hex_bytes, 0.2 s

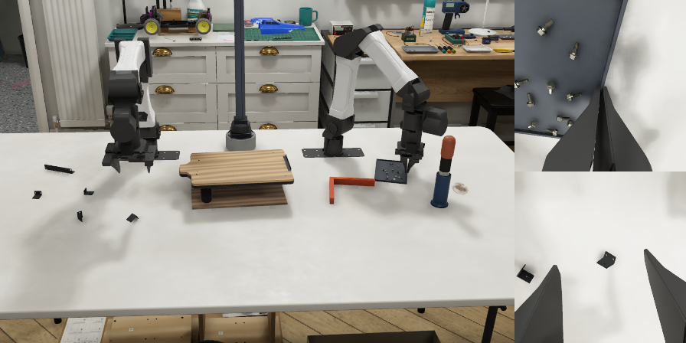R -324 716 1463, -2 100 3, 100 2 5, 75. L 460 820 1679, -1 100 -8, 98 -1 -21, 3. Camera 835, 0 44 90, 100 0 0

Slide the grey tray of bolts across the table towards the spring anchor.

8008008008008008000008008008007FC800819FFF
